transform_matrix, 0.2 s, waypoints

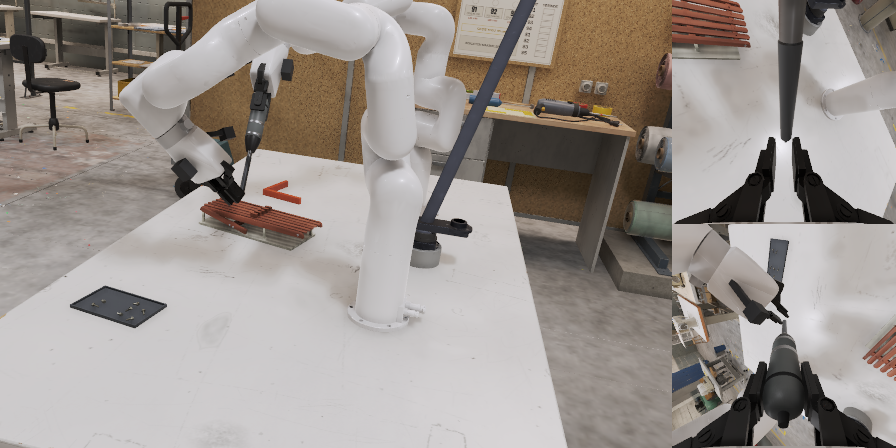R 396 129 353, -7 65 -76, 7 -76 -65, 35. L 401 284 198, -62 -28 -73, -76 46 46, 17. Camera -16 1429 593, 15 -93 -35, -97 -20 10
right matrix: 0.995 0.073 -0.066 0.396 0.098 -0.758 0.645 0.129 -0.003 -0.648 -0.761 0.353; gripper: 0.035
left matrix: -0.205 -0.758 -0.619 0.401 -0.841 0.460 -0.285 0.284 0.501 0.462 -0.732 0.198; gripper: 0.017

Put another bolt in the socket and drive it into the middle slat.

right matrix: 0.995 0.072 -0.064 0.397 0.096 -0.754 0.649 0.128 -0.001 -0.652 -0.758 0.355; gripper: 0.020
left matrix: -0.204 -0.758 -0.619 0.401 -0.841 0.459 -0.286 0.285 0.501 0.462 -0.731 0.198
